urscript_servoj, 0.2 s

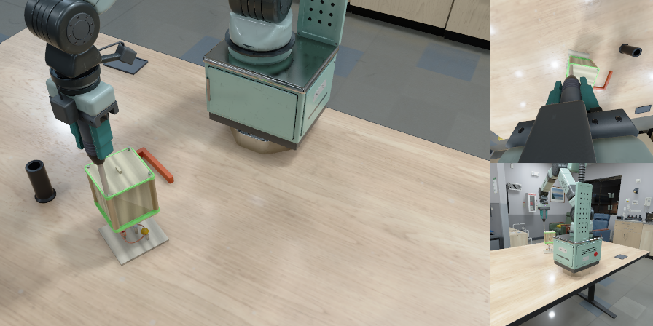R joints -4 31 -12 89 7 60 -5, 517 -69 324, 0 -1 -100, -7 -100 1, 34. Camera 950 440 893, -63 -34 -70, -48 88 1
servoj([-0.0669, 0.5413, -0.2024, 1.5572, 0.1156, 1.0551, -0.0922])
rq_move(162)

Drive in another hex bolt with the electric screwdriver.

servoj([-0.0655, 0.5496, -0.2004, 1.5694, 0.1182, 1.0336, -0.0943])
rq_move(254)
